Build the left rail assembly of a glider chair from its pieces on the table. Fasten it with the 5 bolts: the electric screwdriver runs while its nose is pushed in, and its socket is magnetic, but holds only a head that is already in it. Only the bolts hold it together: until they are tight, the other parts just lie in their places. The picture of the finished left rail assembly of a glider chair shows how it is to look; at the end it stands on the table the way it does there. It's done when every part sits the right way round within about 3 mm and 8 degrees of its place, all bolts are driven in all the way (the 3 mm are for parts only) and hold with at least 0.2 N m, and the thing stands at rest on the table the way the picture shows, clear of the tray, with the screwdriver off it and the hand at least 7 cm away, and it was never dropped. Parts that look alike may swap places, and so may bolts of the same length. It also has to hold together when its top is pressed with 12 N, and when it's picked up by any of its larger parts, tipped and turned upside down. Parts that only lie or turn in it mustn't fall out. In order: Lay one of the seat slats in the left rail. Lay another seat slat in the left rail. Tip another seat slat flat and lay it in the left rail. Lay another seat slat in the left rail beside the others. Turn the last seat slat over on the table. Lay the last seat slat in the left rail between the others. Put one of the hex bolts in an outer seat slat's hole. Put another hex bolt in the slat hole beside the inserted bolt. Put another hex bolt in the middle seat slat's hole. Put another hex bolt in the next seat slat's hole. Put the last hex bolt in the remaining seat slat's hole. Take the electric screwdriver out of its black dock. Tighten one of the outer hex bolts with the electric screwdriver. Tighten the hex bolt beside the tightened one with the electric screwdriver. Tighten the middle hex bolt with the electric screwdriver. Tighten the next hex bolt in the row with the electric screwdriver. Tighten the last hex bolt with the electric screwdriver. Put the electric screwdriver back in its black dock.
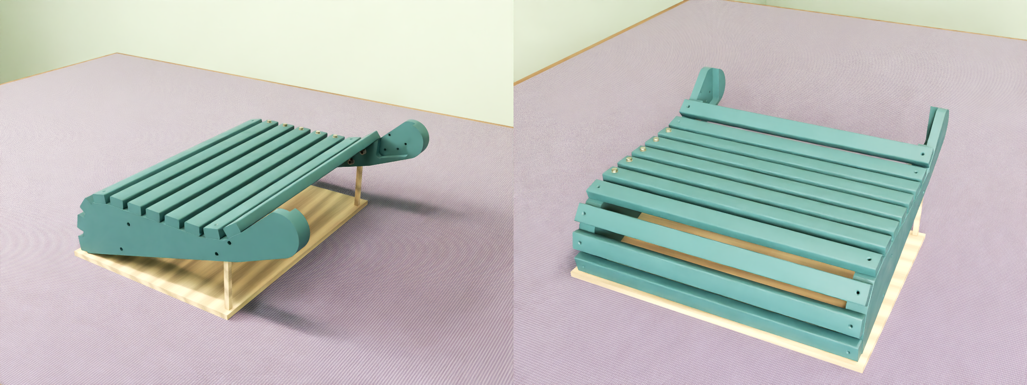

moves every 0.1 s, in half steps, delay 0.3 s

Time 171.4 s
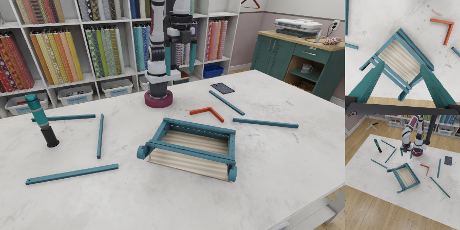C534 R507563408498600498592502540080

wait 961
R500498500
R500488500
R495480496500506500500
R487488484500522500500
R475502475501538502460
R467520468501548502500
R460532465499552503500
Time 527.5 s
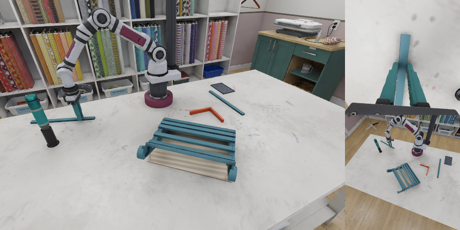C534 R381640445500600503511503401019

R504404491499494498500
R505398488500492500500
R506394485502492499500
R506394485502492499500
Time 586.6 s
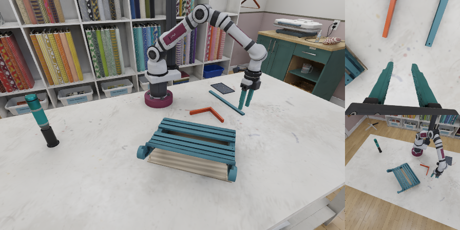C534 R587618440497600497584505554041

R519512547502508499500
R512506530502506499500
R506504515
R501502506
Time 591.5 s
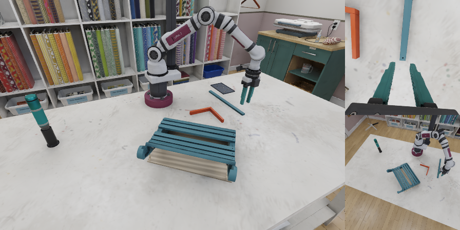C534 R596624459498600498590503543029

R500544500
R500530500
R500518500
R502508499
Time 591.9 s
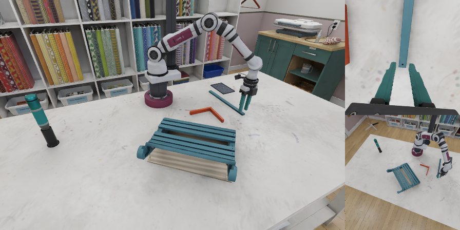C534 R596637459497600498590503543029

hold
R500500500
R500500500500498500489
hold
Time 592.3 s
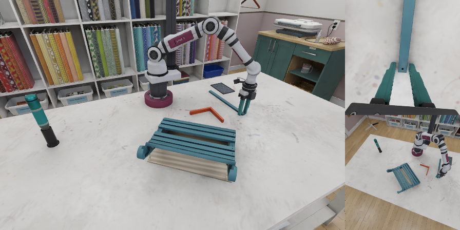C534 R596641459497600498590503543029

hold
hold
hold
hold
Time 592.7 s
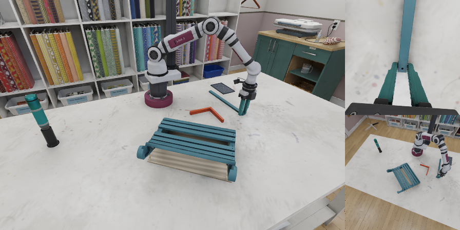C534 R596641459497600498590503543019

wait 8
R500496500
R500488500
R500476500
R500468500500502500500
R495460498
R485446497500506500500
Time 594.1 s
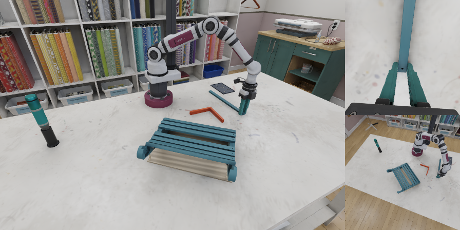C534 R596640459498600498590503543019

R474434498501510502500
R465428498501514502500
R456428499501516502500
R450430500501518502500
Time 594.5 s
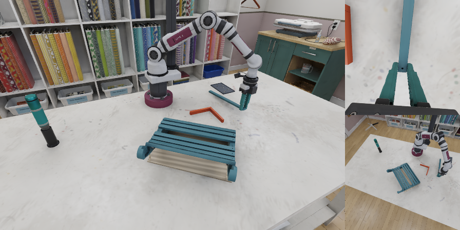C534 R594631459498600498591503541019

R445432503501520502500
R441436505501522502500
R442436502501524502500
R444434497501524502500
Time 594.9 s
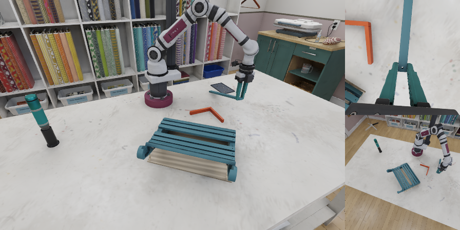C534 R586616459498600498595502531019

R447432490500522504500
R451432486500520504500
R456430483501518502500
R471426479501512502500
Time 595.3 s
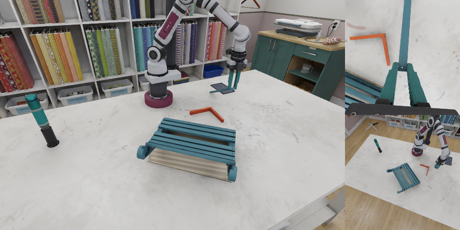C534 R573602459499600499599501514019

R484422479
R493420490499502503500
R497424511499502503500
R500440538
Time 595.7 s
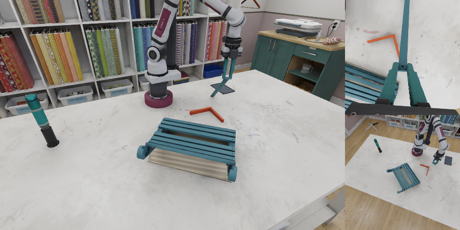C534 R565586455499600499600501502019

R503456560498500501500
R504462557488502499500
R507464537478506501500
R518472499469512501500
